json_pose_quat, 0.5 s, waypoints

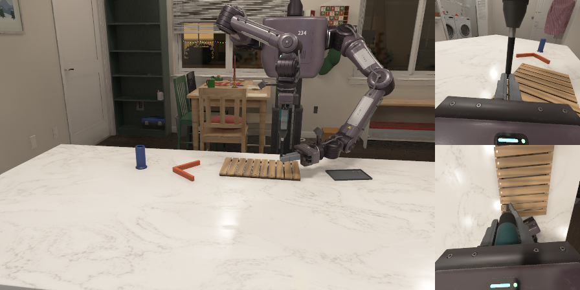R 528 -37 970, 0 0 -100, -100 0 0, 33. L 523 -29 836, 42 -90 -10, -91 -42 0, 3. Base. Camera 1772 -85 1273, -94 -15 -30, -16 99 0
{"right": {"position": [0.528, -0.037, 0.970], "rotation": [0.000, 0.707, -0.707, 0.002], "gripper": 0.033}, "left": {"position": [0.523, -0.029, 0.836], "rotation": [0.360, 0.626, -0.399, 0.565], "gripper": 0.003}, "base": [0.000, 0.000, 0.000]}

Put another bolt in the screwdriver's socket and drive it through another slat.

{"right": {"position": [0.527, -0.036, 0.973], "rotation": [0.002, 0.707, -0.707, 0.000], "gripper": 0.000}, "left": {"position": [0.523, -0.029, 0.837], "rotation": [0.359, 0.627, -0.399, 0.564], "gripper": 0.005}}
